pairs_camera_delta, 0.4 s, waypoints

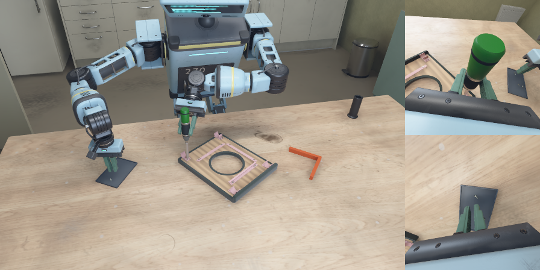R -336 123 1206, 5 80 60, -100 2 6, 9. L -63 -13 1191, -19 93 -31, -97 -13 21, 31. Base. Camera 876, -1 -80 -60

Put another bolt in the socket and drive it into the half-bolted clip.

R: position x=-15 y=+22 z=+11 rotation rx=-0.7 ry=-11.0 rz=-6.1 grip=+1 | L: position x=+0 y=+0 z=+0 rotation rx=+0.0 ry=-0.3 rz=+0.5 grip=-31 | base forward=+0 left=+0 turn_left=+0.0
